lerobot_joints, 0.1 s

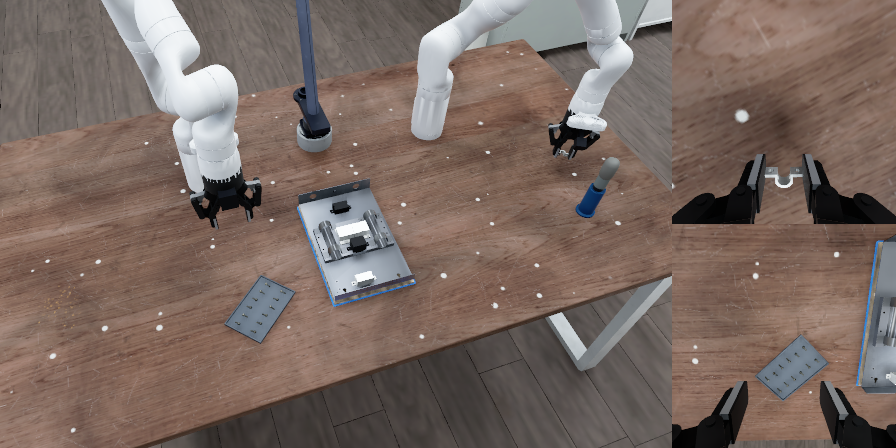R joints -36 15 -50 110 13 60 159, 399 -299 231, 1 0 -100, 2 100 0, 60. L joints -28 37 32 118 -34 34 114, 305 627 52, 0 0 -100, -51 -86 0, 31. Camera 1131 -337 1096, -58 21 -78, 32 95 1
{"right_j1.pos": -35.6, "right_j2.pos": 15.2, "right_j3.pos": -49.6, "right_j4.pos": 110.2, "right_j5.pos": 13.3, "right_j6.pos": 60.3, "right_j7.pos": 159.3, "right_grip.pos": 70, "left_j1.pos": -27.9, "left_j2.pos": 36.6, "left_j3.pos": 32.0, "left_j4.pos": 118.2, "left_j5.pos": -34.0, "left_j6.pos": 34.4, "left_j7.pos": 114.0, "left_grip.pos": 36}

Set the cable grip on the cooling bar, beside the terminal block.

{"right_j1.pos": -34.7, "right_j2.pos": 15.2, "right_j3.pos": -49.7, "right_j4.pos": 109.9, "right_j5.pos": 13.4, "right_j6.pos": 60.5, "right_j7.pos": 158.2, "right_grip.pos": 70, "left_j1.pos": -27.0, "left_j2.pos": 36.3, "left_j3.pos": 32.7, "left_j4.pos": 118.0, "left_j5.pos": -33.5, "left_j6.pos": 36.0, "left_j7.pos": 112.2, "left_grip.pos": 0}
